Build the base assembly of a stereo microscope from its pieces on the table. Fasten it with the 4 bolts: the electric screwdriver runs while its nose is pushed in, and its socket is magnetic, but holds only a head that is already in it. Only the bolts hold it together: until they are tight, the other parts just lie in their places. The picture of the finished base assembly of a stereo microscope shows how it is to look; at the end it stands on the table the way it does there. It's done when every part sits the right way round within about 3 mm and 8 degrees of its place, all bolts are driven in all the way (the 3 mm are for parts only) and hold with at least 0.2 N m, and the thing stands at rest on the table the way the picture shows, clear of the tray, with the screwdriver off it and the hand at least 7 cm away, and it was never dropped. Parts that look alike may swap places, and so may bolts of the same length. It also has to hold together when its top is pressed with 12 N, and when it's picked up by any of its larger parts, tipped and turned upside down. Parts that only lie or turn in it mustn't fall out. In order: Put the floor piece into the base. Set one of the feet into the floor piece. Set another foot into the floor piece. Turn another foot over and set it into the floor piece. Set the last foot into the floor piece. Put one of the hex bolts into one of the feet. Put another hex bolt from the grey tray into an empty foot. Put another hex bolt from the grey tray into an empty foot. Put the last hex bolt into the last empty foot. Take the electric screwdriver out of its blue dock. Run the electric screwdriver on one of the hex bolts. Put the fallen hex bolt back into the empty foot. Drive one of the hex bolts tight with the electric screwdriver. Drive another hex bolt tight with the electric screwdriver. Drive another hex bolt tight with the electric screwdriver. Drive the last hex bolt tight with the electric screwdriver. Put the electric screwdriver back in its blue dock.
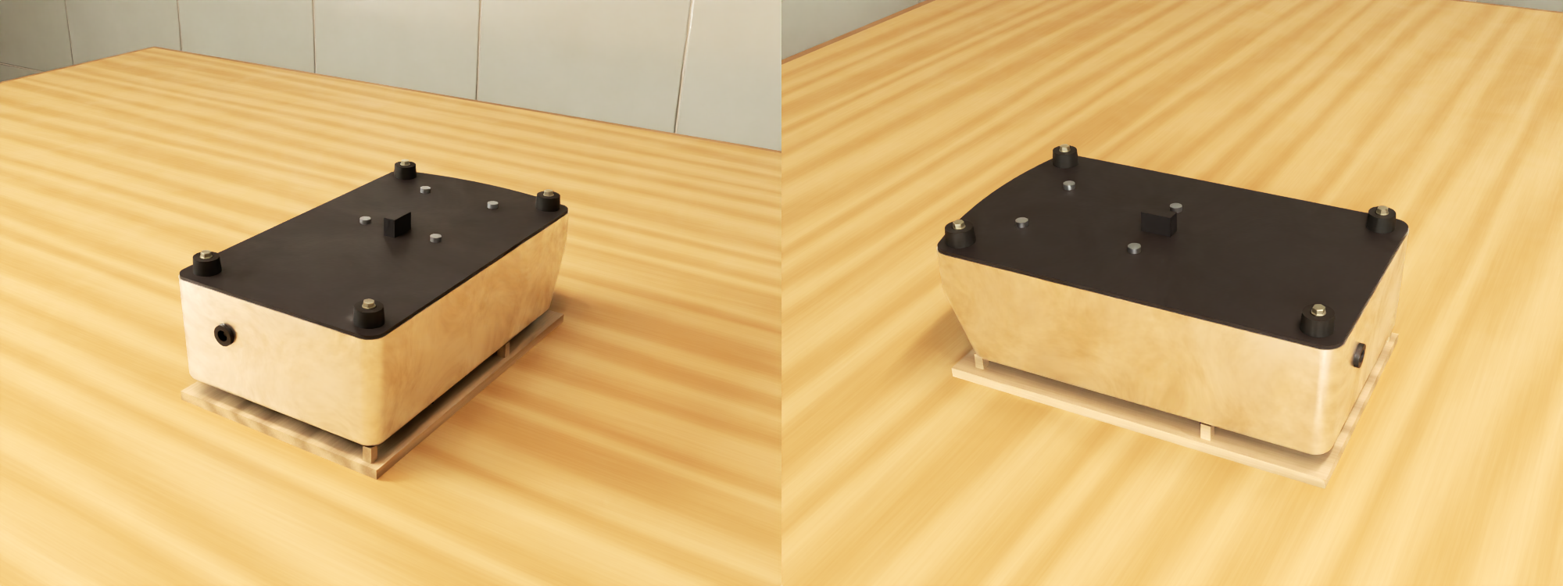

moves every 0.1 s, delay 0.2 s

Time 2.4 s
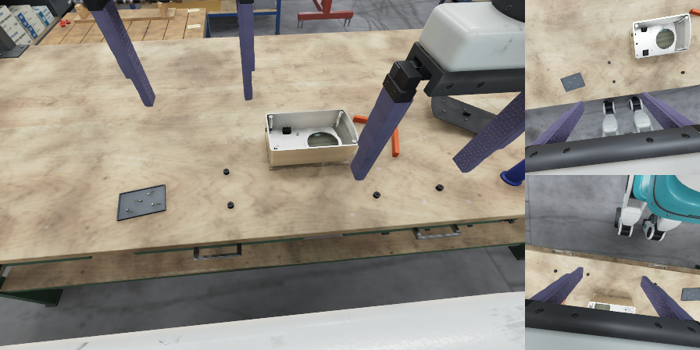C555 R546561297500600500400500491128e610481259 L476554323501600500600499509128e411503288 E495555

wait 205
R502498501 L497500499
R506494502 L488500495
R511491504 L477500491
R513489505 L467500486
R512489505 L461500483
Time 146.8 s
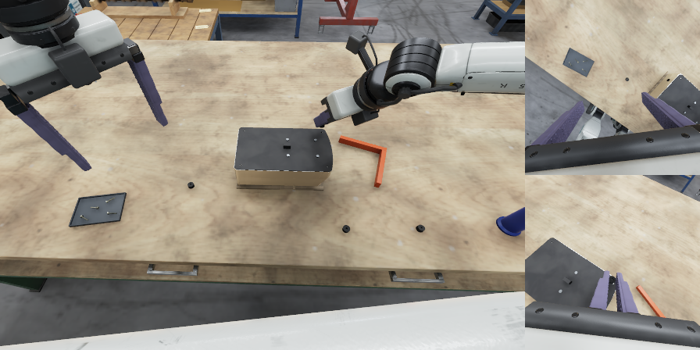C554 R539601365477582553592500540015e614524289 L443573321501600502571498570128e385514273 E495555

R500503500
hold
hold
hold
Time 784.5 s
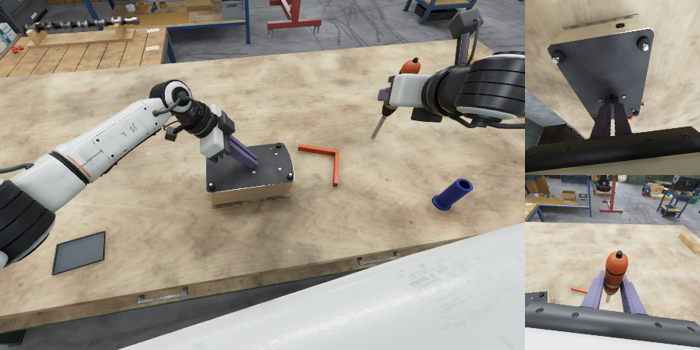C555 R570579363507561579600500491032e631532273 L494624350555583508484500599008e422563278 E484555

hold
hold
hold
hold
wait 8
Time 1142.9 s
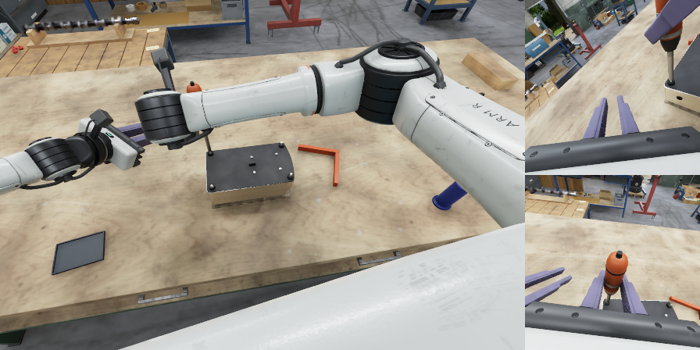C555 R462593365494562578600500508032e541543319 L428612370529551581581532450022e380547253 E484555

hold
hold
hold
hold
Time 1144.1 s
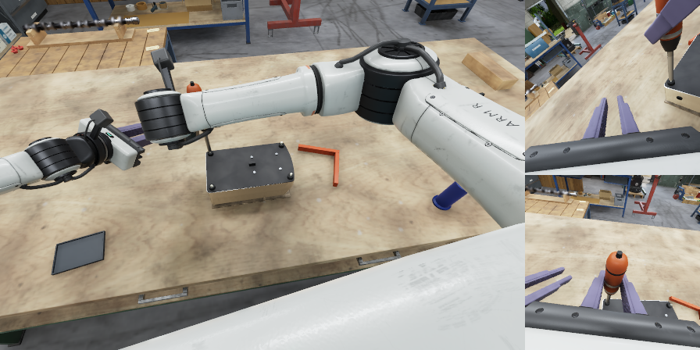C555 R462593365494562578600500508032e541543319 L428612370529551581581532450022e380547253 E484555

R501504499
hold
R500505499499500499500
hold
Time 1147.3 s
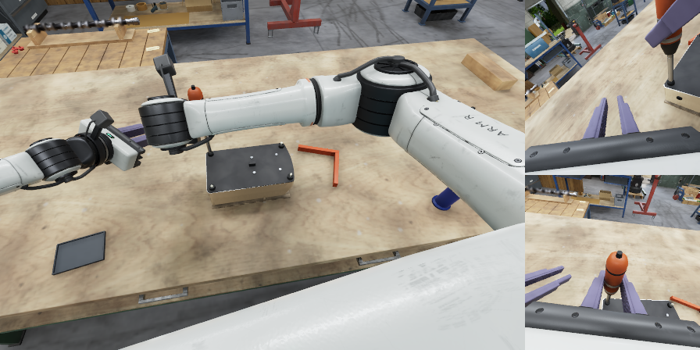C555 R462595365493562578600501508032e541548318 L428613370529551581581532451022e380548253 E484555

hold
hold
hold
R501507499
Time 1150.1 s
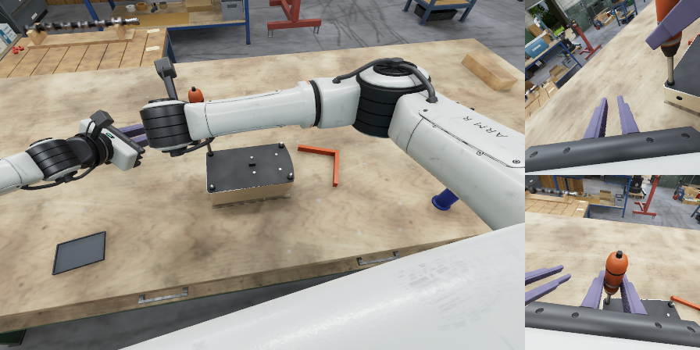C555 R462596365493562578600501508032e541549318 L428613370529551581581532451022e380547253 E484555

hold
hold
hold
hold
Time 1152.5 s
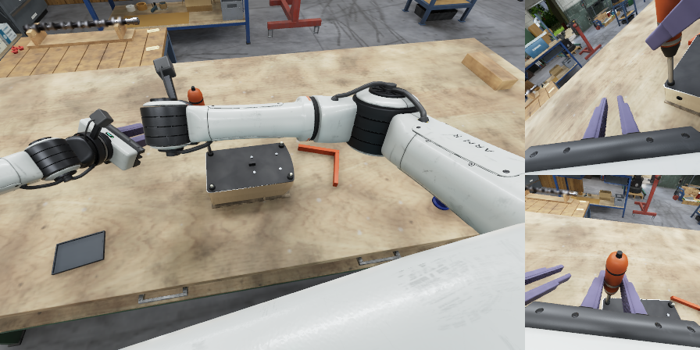C555 R462596365493562578600500508032e541556316 L428612370529551581581532451022e380547253 E484555

hold
hold
hold
hold
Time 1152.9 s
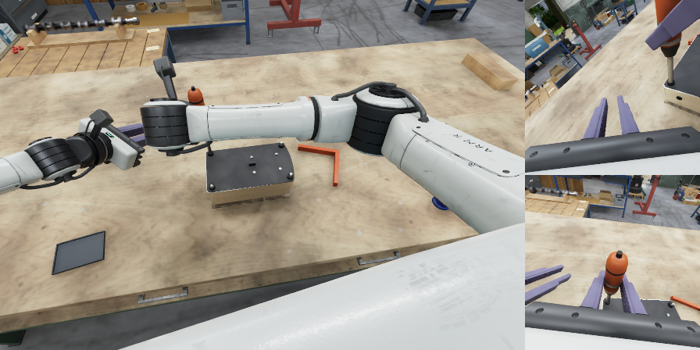C555 R462596365493562578600500508032e541556316 L428612370529551581581532451022e380547253 E484555

hold
hold
hold
hold
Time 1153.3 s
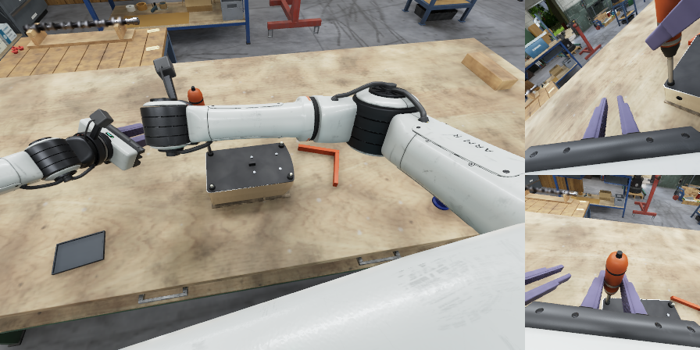C555 R462596365493562578600500508032e541556316 L428612370529551581581532451022e380547253 E484555

hold
hold
hold
hold
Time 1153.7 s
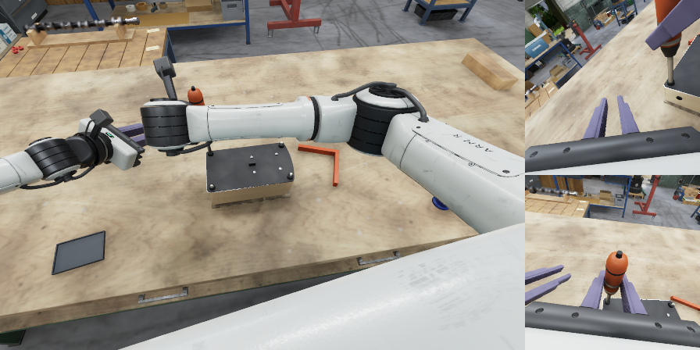C555 R462596365493562578600500508032e541556316 L428612370529551581581532451022e380547253 E484555

hold
hold
hold
hold
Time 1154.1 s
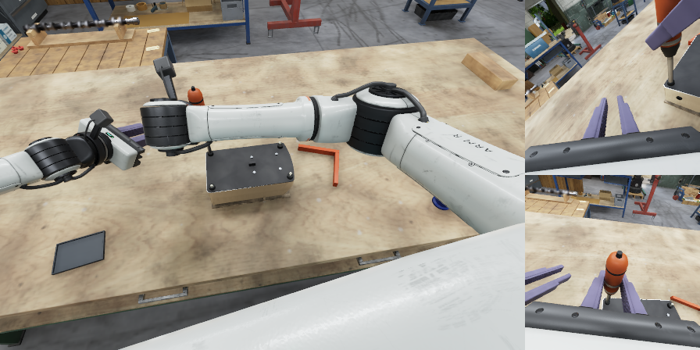C555 R462596365494562579600500508032e541556316 L428612370529551581581532451022e380547253 E484555

hold
hold
hold
hold
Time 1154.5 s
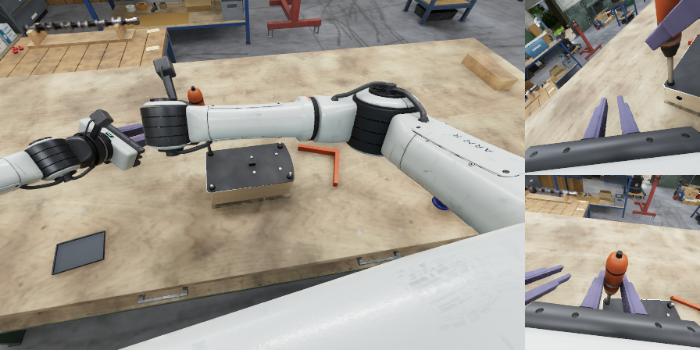C555 R462596365494562579600500508032e541556316 L428612370529551581581532451022e380547253 E484555

hold
hold
hold
hold
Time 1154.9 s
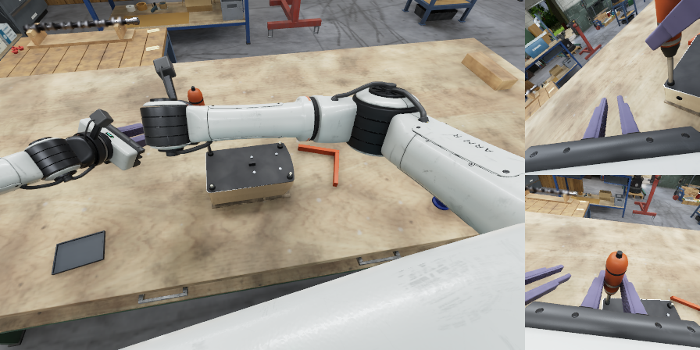C555 R462596365494562579600500508032e541556316 L428612370529551581581532451022e380547253 E484555

hold
hold
hold
hold
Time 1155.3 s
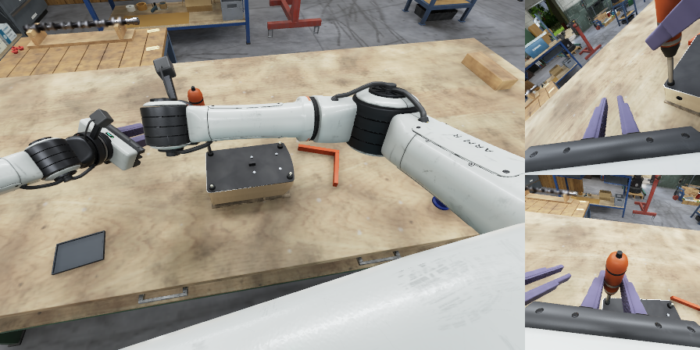C555 R462596365494562579600500508032e541556316 L428612370529551581581532451022e380547253 E484555

hold
hold
hold
hold
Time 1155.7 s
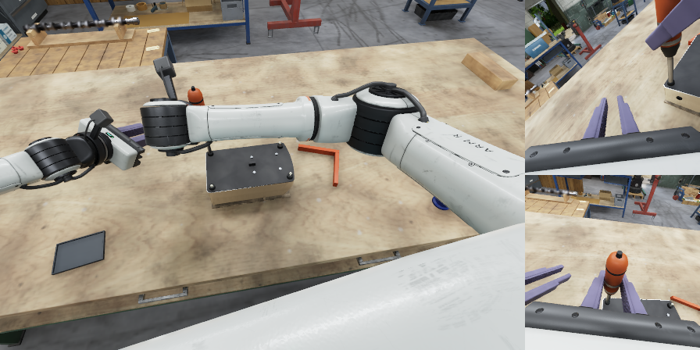C555 R462596365494562578600500508032e541556316 L428612370529551581581532451022e380547253 E484555

hold
hold
hold
hold
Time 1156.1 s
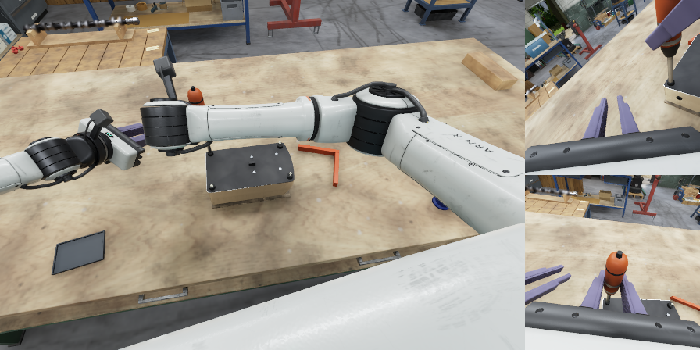C555 R462596365494562578600500508032e541556316 L428612370529551581581532451022e380547253 E484555

hold
hold
hold
hold
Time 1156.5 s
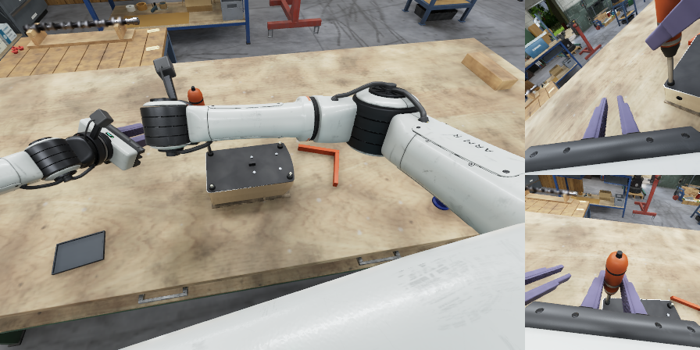C555 R462596365494562578600500508032e541556316 L428612370529551581581532451022e380547253 E484555

hold
hold
hold
hold
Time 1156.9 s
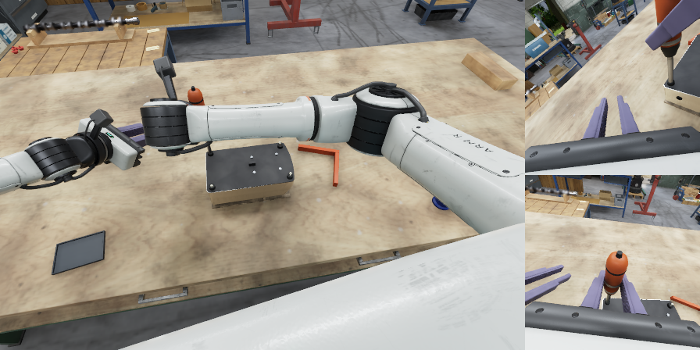C555 R462596365494562578600500508032e541556316 L428612370529551581581532451022e380547253 E484555

hold
hold
hold
hold
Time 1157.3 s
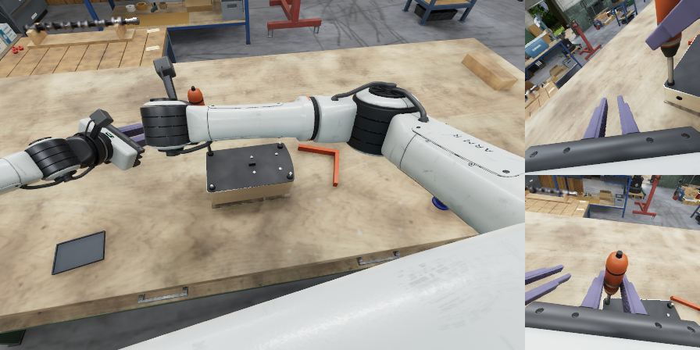C555 R462596365494562578600500508032e541556316 L428612370529551581581532451022e380547253 E484555

hold
hold
hold
hold
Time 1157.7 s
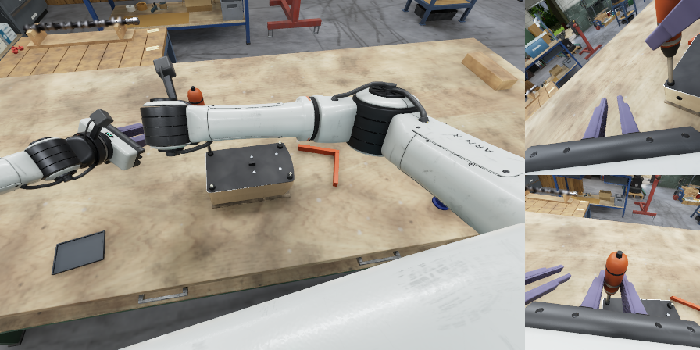C555 R462596365494562578600500508032e541556316 L428612370529551581581532451022e380547253 E484555

hold
hold
hold
hold
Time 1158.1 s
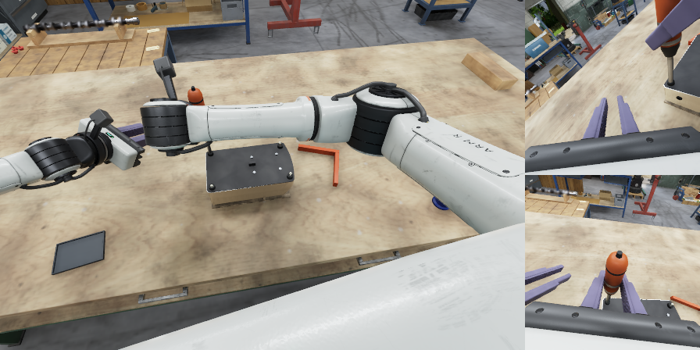C555 R462596365494562578600500508032e541556316 L428612370529551581581532451022e380547253 E484555

hold
hold
hold
hold
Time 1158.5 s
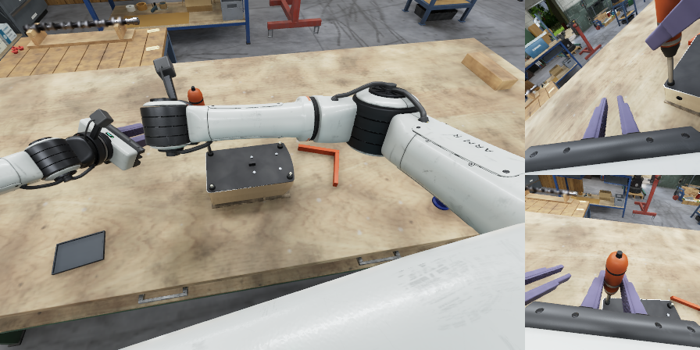C555 R462596365494562578600500508032e541556316 L428612370529551581581532451022e380547253 E484555

hold
hold
hold
hold
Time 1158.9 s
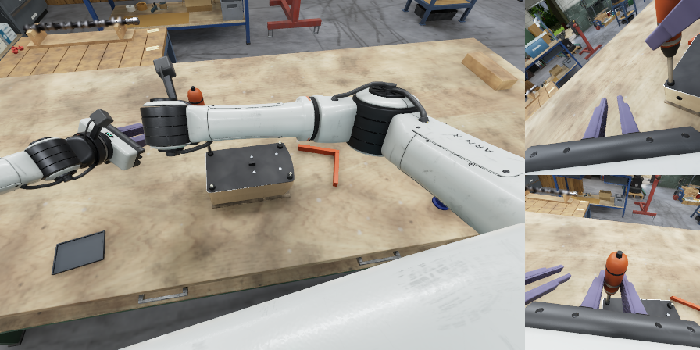C555 R462596365494562578600500508032e541556316 L428612370529551581581532451022e380547253 E484555

hold
hold
hold
hold
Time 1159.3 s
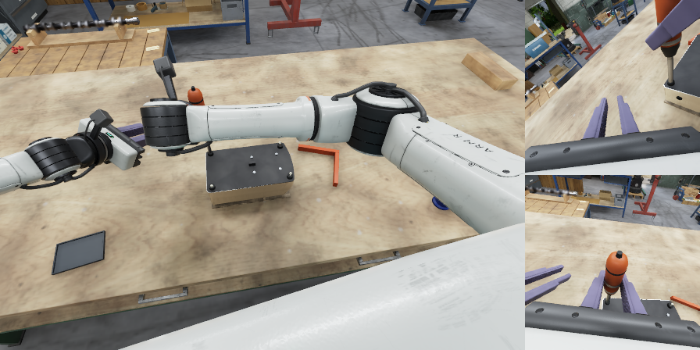C555 R462596365494562578600500508032e541556316 L428612370529551581581532451022e380547253 E484555

hold
hold
hold
hold
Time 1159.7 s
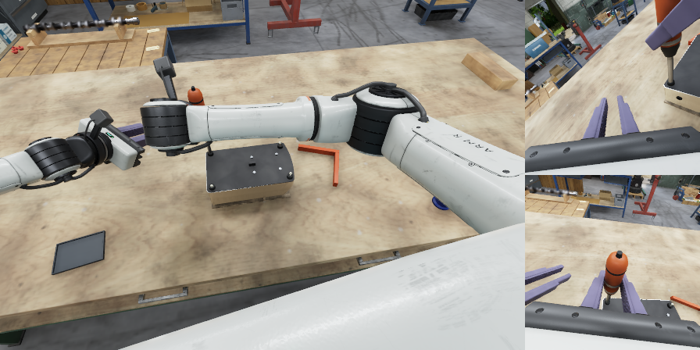C555 R462596365494562578600500508032e541556316 L428612370529551581581532451022e380547253 E484555

hold
hold
hold
hold
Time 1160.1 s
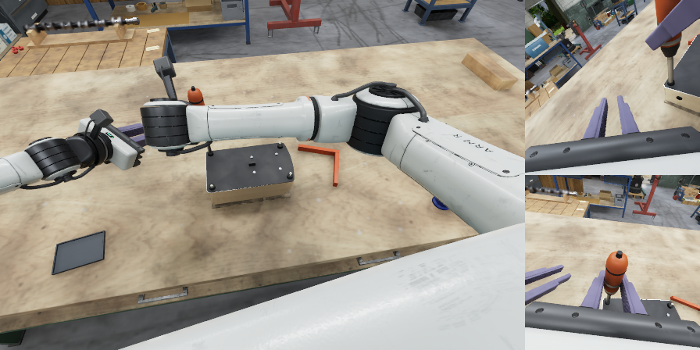C555 R462596365494562578600500508032e541556316 L428612370529551581581532451022e380547253 E484555

hold
hold
hold
hold
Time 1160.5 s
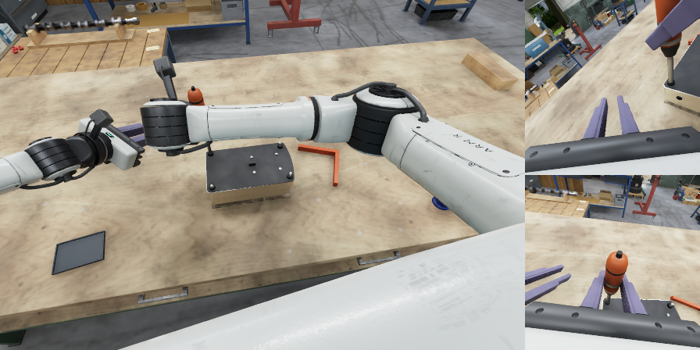C555 R462596365494562578600500508032e541556316 L428612370529551581581532451022e380547253 E484555

hold
hold
hold
hold
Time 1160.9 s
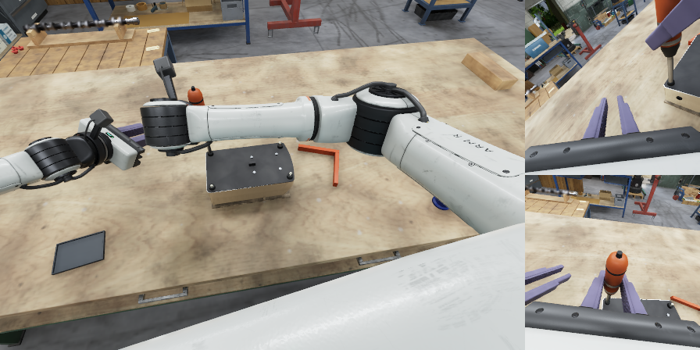C555 R462596365493562578600500508032e541556316 L428612370529551581581532451022e380547253 E484555

hold
hold
hold
hold
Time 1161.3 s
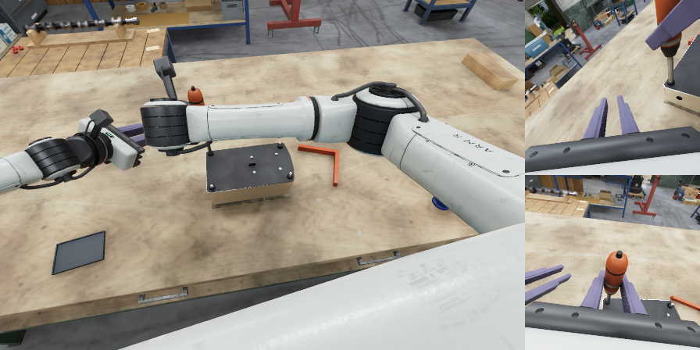C555 R462596365493562578600500508032e541556316 L428612370529551581581532451022e380547253 E484555

R501505500
R501500500e501495502
R501495500e501488504
R501491499e500483505
